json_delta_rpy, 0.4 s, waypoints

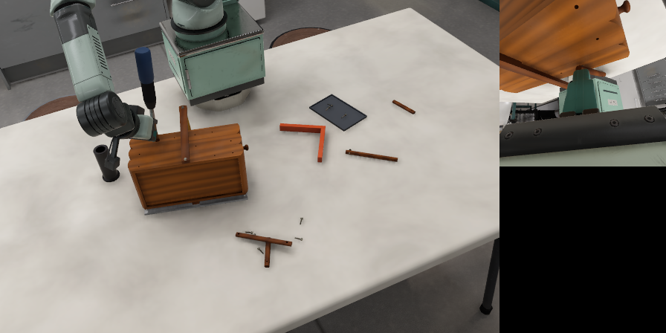R 333 -276 190, -50 38 -78, -59 -81 -2, 0. Camera 1240 -336 920, -67 22 -70, 38 92 -8

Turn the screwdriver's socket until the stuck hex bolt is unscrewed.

{"arm": {"position": {"x": -2.1, "y": 2.3, "z": -1.3}, "rotation": {"roll": 0.4, "pitch": 0.3, "yaw": 0.1}, "grip": 0.23}}
